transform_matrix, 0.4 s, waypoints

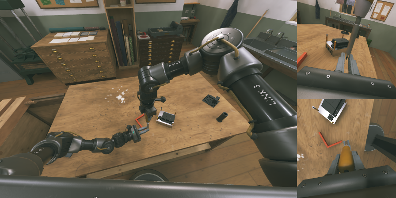R 451 19 284, 0 1 -100, -86 -50 0, 34. L 451 24 108, 47 -87 -15, -88 -47 0, 12. Base. Camera 129 3 806, 66 2 -75, 3 -100 0
right matrix: 0.504 -0.864 0.001 0.451 -0.864 -0.504 0.008 0.019 -0.006 -0.005 -1.000 0.284; gripper: 0.034
left matrix: 0.072 -0.882 0.465 0.451 -0.132 -0.471 -0.872 0.024 0.989 0.001 -0.151 0.108; gripper: 0.012
base: 0.000 0.000 0.000

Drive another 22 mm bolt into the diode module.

right matrix: 0.503 -0.864 -0.003 0.452 -0.864 -0.503 0.008 0.018 -0.009 -0.001 -1.000 0.285; gripper: 0.000
left matrix: 0.074 -0.882 0.466 0.450 -0.134 -0.471 -0.872 0.027 0.988 0.002 -0.153 0.109; gripper: 0.019
